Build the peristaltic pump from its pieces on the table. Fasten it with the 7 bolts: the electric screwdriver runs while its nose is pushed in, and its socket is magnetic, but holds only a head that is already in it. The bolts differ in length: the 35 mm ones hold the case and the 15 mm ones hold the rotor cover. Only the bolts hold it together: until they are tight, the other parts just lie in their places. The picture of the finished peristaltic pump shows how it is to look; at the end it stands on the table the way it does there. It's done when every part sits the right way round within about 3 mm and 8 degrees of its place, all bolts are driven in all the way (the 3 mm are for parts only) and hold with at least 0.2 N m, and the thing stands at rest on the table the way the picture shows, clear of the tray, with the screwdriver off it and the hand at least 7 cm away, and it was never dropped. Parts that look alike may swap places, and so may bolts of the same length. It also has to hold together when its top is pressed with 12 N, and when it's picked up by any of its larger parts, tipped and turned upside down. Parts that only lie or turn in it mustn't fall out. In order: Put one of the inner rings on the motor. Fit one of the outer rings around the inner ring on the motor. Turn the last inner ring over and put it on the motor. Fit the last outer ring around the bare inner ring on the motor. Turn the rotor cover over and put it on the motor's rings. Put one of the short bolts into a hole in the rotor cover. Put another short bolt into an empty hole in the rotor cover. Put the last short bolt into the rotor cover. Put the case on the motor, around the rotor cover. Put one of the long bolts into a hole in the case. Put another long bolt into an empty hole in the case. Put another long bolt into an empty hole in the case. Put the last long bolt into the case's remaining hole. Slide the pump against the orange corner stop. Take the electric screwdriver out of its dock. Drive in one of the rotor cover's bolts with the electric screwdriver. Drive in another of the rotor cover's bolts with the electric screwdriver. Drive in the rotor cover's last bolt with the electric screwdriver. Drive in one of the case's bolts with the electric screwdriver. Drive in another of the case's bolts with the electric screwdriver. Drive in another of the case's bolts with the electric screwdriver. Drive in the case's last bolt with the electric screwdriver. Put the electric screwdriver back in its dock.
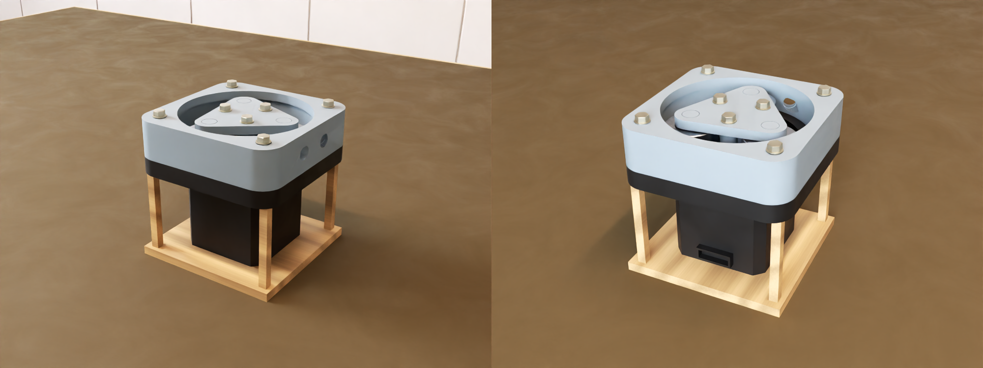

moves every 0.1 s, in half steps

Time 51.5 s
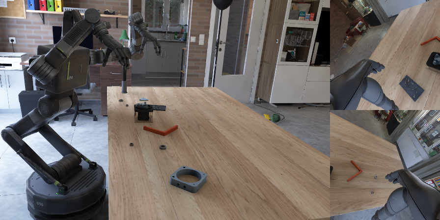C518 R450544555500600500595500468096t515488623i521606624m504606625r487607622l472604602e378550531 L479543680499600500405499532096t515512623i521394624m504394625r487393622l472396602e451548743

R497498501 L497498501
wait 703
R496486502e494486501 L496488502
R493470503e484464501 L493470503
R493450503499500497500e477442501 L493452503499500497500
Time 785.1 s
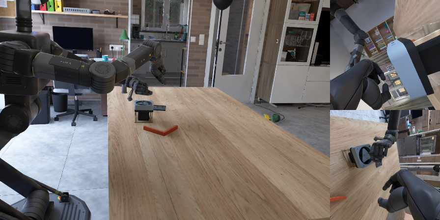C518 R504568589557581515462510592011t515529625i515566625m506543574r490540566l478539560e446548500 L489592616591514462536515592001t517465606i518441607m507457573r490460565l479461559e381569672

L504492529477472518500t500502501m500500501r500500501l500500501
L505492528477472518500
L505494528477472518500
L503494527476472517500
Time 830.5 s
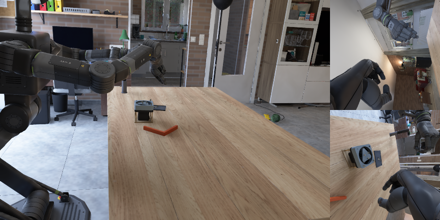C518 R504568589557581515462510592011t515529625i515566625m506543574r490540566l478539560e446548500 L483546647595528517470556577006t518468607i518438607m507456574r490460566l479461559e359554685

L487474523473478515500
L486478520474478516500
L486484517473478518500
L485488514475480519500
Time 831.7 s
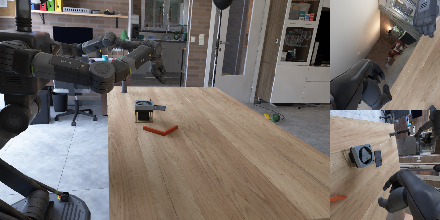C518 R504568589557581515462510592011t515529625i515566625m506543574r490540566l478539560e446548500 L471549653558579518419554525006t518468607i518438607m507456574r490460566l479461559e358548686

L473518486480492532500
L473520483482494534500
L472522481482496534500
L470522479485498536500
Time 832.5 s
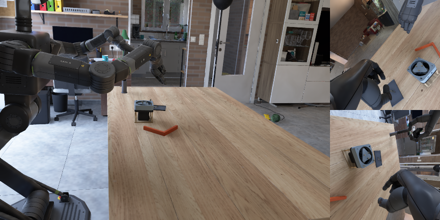C518 R504568589557581515462510592011t515529625i515566625m506543574r490540566l478539560e446548500 L459560647515599502402514514006t518468607i518438607m507456574r490460566l479461559e366546685

L479516488495502525500
L485510490497502518500
L488506492498500510500
L493502495498500506500
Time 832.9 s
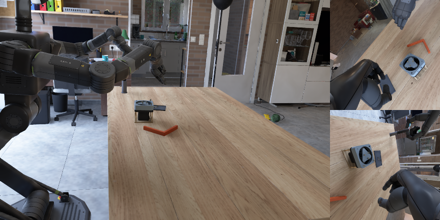C518 R504568589557581515462510592011t515529625i515566625m506543574r490540566l478539560e446548500 L455563645500600499401501515006t518468607i518438607m507456574r490460566l479461559e368546684

hold
hold
hold
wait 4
B501503496
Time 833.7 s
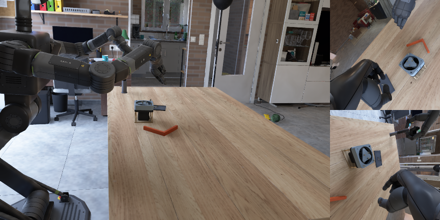C518 R504568589557581515462510592011t515529625i515566625m506543574r490540566l478539560e446548500 L454563645500600499401500515006t518468607i518438607m507456574r490460566l479461559e369546684

B503512484
B505524468
B508534453
B511542441
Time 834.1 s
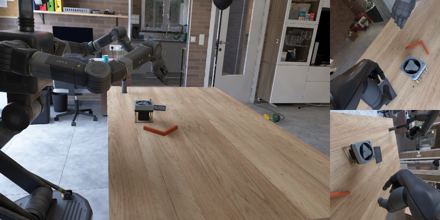C518 R507567584558581510470510595011t515529625i515566625m506543574r490540566l478539560e442548501 L463563644500600500403500524006t518468607i518438607m507456574r490460566l479461559e381546691

B513548434
L500500500 B513548434
B512545438
B510539447
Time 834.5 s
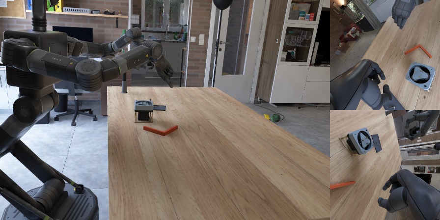C518 R513568575559581498490510599011t515529625i515566625m506543574r490540566l478539560e433548505 L482563642499600499410500543006t518468607i518438607m507456574r490460566l479461559e410546703

B507529460
B504518474
hold
hold
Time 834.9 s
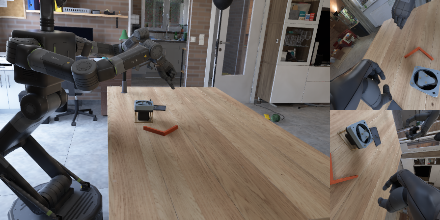C518 R515568569558581493498510599011t515529625i515566625m506543574r490540566l478539560e428548506 L489563639499600499414500550006t518468607i518438607m507456574r490460566l479461559e424546706

hold
hold
hold
hold
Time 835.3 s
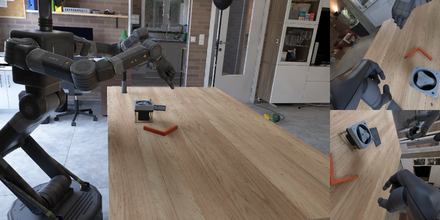C518 R514568569559581493498510599011t515529625i515566625m506543574r490540566l478539560e429548507 L489563639499600500413500550006t518468607i518438607m507456574r490460566l479461559e423546706

hold
hold
hold
hold
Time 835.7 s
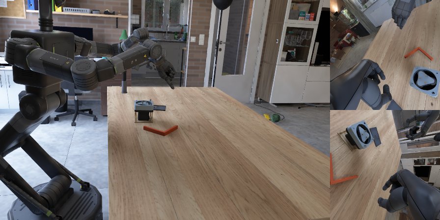C518 R514568569559581493498510599011t515529625i515566625m506543574r490540566l478539560e429548507 L489563639500600499413500550006t518468607i518438607m507456574r490460566l479461559e423546706

hold
hold
Lt500499500i500501501
L498504503500502500500t500497499i500502500r500500499
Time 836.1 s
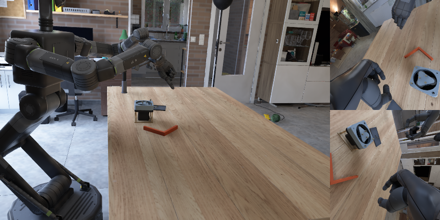C518 R514568569559581493498510599011t515529625i515566625m506543574r490540566l478539560e429548507 L489563639500600499414500550005t518468606i518439608m507456574r490460566l479461559e423546706

L500514510500504500500t500495498i501504498m500500498r500500497l500499498
L503528524499506502500t499500500i500501500m500500501r499500500l500500501
L507540536496510502500i500499501r500500501l500500501
L510556548496514502500t500502501
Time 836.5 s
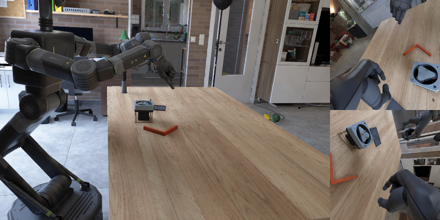C518 R514568569559581493498510599011t515529625i515566625m506543574r490540566l478539560e429548507 L490569643498600498416500554003t517466606i518440608m507457574r490460565l479461559e419547709

L511570558496516502500
L513576565497516505500
L515578566497518505500
L515580566495520504500
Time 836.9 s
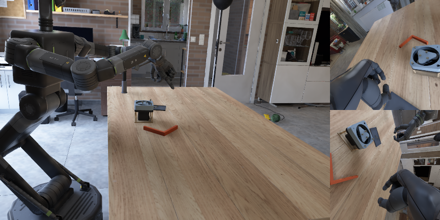C518 R514568569559581493498510599011t515529625i515566625m506543574r490540566l478539560e429548507 L494587658494600495424499565004t518467606i518439608m507457575r490460566l479461560e412550713

L512582567496520502500
L512580564496518502500
L512580564496518502500
L511578561496518502500
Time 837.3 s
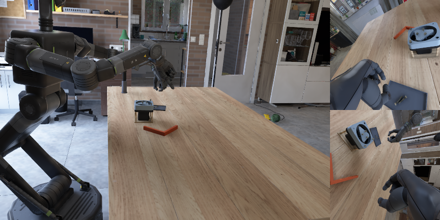C518 R514568569559581493498510599011t515529625i515566625m506543574r490540566l478539560e429548507 L497604672491599492434500575004t518467606i518439608m507457575r490460566l479461560e411554712

L510574556496518502500
L505570545498514503500
L500568534499512502500
L497558522499508502500
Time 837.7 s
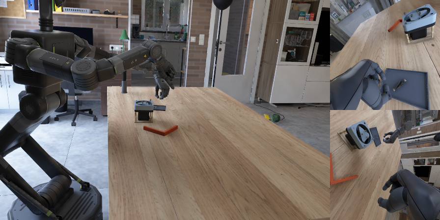C518 R514568569559581493498510599011t515529625i515566625m506543574r490540566l478539560e429548507 L499619681489599491441501581004t518467606i518439608m507457575r490460566l479461560e415561707

L496546512
L498532503
L498520499503502499500e507502493
L498508496
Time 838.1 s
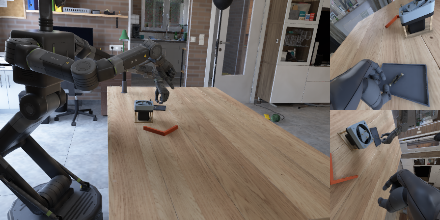C518 R514567569559581493498510599011t515529625i515566625m506543574r490540566l478539560e429548507 L499626682488599492443500582004t518467606i518439608m507457575r490460566l479461560e417564705

hold
hold
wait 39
L498498499500498500500
L496498499500496500500
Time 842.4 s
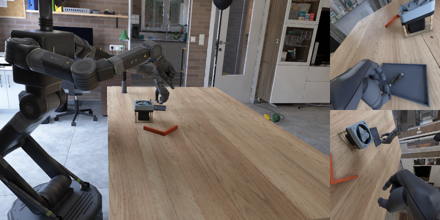C518 R514568569559581493498510599011t515529625i515566625m506543574r490540566l478539560e429548507 L499626682488599492442500582004t518467606i518439608m507457575r490460566l479461560e417564705

L494500498498492499500
L492502497498486499500
L493504495500484500500
L492504494500484500500
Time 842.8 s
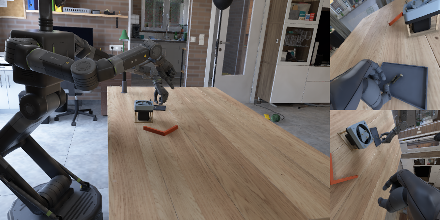C518 R514568569559581493498510599011t515529625i515566625m506543574r490540566l478539560e429548507 L498627681489599490434500575004t518467606i518439608m507457575r490460566l479461560e414564707

L492504494500484500500
L492504497500486500500
L494506498500490500500
L497506498
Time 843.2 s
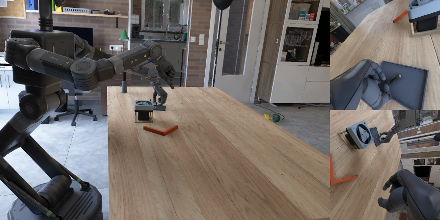C518 R514568569559581493498510599011t515529625i515566625m506543574r490540566l478539560e429548507 L496629681490599489428500570004t518467606i518439608m507457575r490460566l479461560e411563709

L497506498
L498506499
L497504501
L498502499
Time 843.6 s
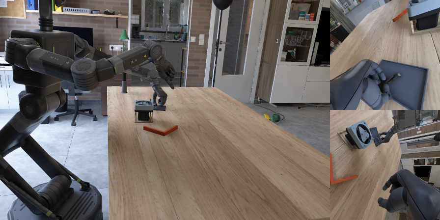C518 R514568569559581493498510599011t515529625i515566625m506543574r490540566l478539560e429548507 L496631681490599489428500570004t518467606i518439608m507457575r490460566l479461560e411564709

L498500499
L498500499
L497500498
L497502498
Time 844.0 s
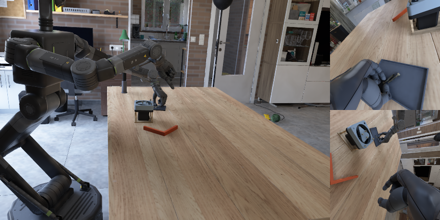C518 R514568569559581493498510599011t515529625i515566625m506543574r490540566l478539560e429548507 L496632681490599489428500570004t518467606i518439608m507457575r490460566l479461560e411565708

L498502499
hold
L498496499
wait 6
Lt500499500i500502500
L499500497t500498499i500502499m500500499
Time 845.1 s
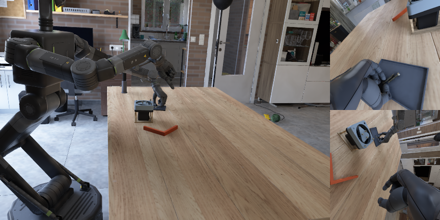C518 R514568569559581493498510599011t515529625i515566625m506543574r490540566l478539560e429548507 L496632681490599489428500570003t518466606i518440608m507457575r490460566l479461560e411565708

Lt500496498i500504498m500500497r500500498l500500498
L497502498t500495498i500504498r500500497
Li501504498m500500497r500500497l501500497
L498500499m500500497r500500497
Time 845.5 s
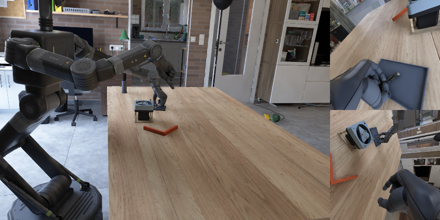C518 R514568569559581493498510599011t515529625i515566625m506543574r490540566l478539560e429548507 L496632681490599489428500570000t518463605i519444606m507457571r490460563l479461557e411565708

Lt500497499m500500497r500500497l501500497
L499502497i500502500m500500497r500500497
Lm500500497r500500497l500500498
L497502498m500500497r500499497l500499498
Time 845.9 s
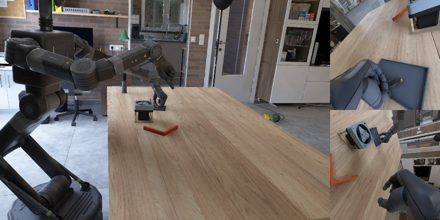C518 R514568569559581493498510599011t515529625i515566625m506543574r490540566l478539560e429548507 L497632681490599489428500569000t518461604i519446606m507456567r490460560l480461554e411565708

Lt500498500
Li500501500m500499499r499499499l499499499
Ll499499500
hold
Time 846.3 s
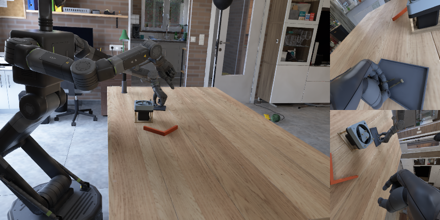C518 R514568569559581493498510599011t515529625i515566625m506543574r490540566l478539560e429548507 L496632681490599489428500569000t518461604i519446606m507456565r490459558l479460553e411565708

Lr500499501
L497504498
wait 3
Lt500498500
hold
Li500502500
Le490550479
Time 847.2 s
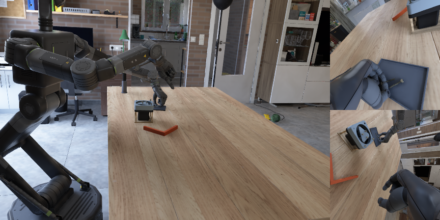C518 R514568569559581493498510599011t515529625i515566625m506543574r490540566l478539560e429548507 L496632681490599489428500569000t518461605i519446606m507456565r490458559l478459553e411565708

hold
L496504499t500497499
hold
Lt500498500i500502499
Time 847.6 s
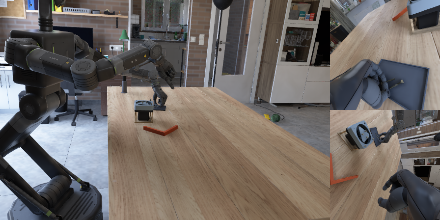C518 R514568569559581493498510599011t515529625i515566625m506543574r490540566l478539560e429548507 L497632681490599489428500570000t518460605i519446607m507456565r490458559l478459553e410571705

hold
hold
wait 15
R492500502501500503500 L496502499r500500499
R482504505499498504500 L496500499
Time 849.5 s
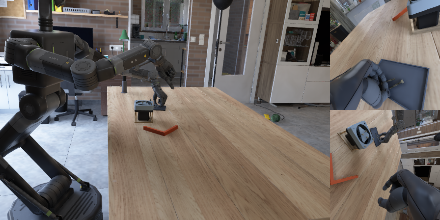C518 R514568569558581493498510599011t515529625i515566625m506543574r490540566l478539560e429548507 L497632681490599489428500570000t518460605i519446606m507456565r490458559l478459553e410571705

R470508511499496509500 L496492499501500498500t500499500
R459512518498494513500 L497480498
R445516523497492518500 L501466488501504496500m500500501r500500501
R436522526497492522500 L506456480500508490500l501500501
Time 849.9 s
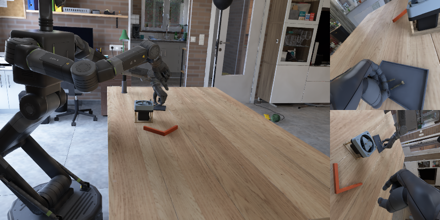C518 R506571573551586494493511599011t515529625i515566625m506543574r490540566l478539560e428550507 L497629680491599490429501570000t518460606i519446607m507456566r490458558l478459553e409570707

R432526528496492524500 L513450467501512484500
R432528528496492524500 L517448458502514480500m500500501
R439524526498492520500 L519446448504518473500r500501501
R451518522499494516500 L521448442504520469500t500499500
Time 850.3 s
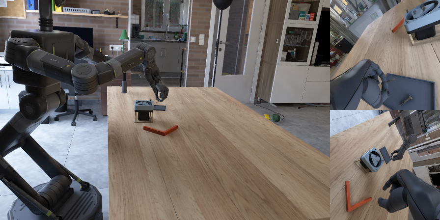C518 R492577580537593495485511598011t515529625i515566625m506543574r490540566l479539560e428552508 L501619672504600491437510577000t518460606i519446607m507456567r490458559l479459554e409568708

R465510515499496512500 L519450438504522469500m500500501
R476506510499496509500 L516454438504522469500l500501501
L511456439503522468500
R494500501 L505460440503522468500
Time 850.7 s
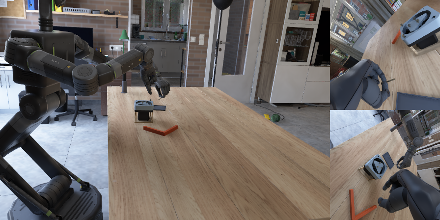C518 R487579582531595495482511598011t515529625i515566625m506543574r490540566l478539560e428554509 L505609660525596491453520586000t518460606i519446607m507456567r490459560l479460555e410569707

L501462442503522468500
L498464443506522467500
L491466443504522469500
L487468442503522468500
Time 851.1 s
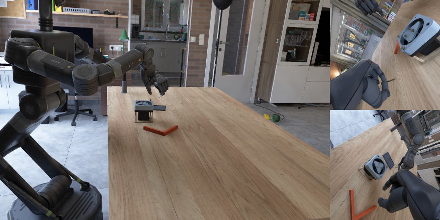C518 R487579582531595495482511598011t515529625i515566625m506543574r490540566l478539560e428554509 L506602648545589488473526593000t518460606i519446607m507456567r490459560l479460555e409571706

L481470443503522468500
L476472447504522469500e489506502
L473474447504524469500i500502499
L472474449503524468500
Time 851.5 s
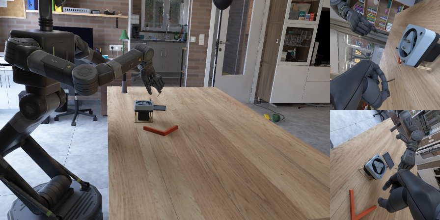C518 R487579582531595495482511598011t515529625i515566625m506543574r490540566l478539560e428554509 L502596637562577482494527596000t518460606i519446607m507456567r490459560l479460555e406573706

L468478448503522468500
L464480451504522469500
L458482449506522467500
L455484449504522469500
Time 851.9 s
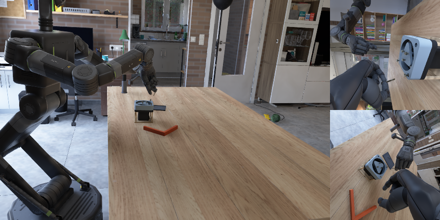C518 R487579582531595495482511598011t515529625i515566625m506543574r490540566l478539560e428554509 L495591626574561472516524596000t518460606i519446607m507456567r490459560l479460555e403576706

L449486450504522469500
L444490451503524468500
L437492454503524468500
L438494457504522469500
